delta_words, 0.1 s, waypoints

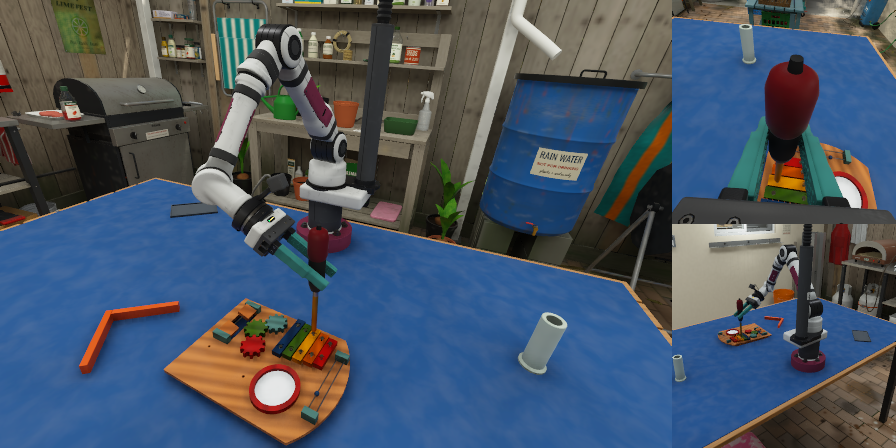R 3 314 420, 81 50 -30, -35 0 -94, 29. Camera 485, 3 46 89, 100 -7 0

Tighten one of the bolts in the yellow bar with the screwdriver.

R left 2 down 2 tipaway 0 close 10
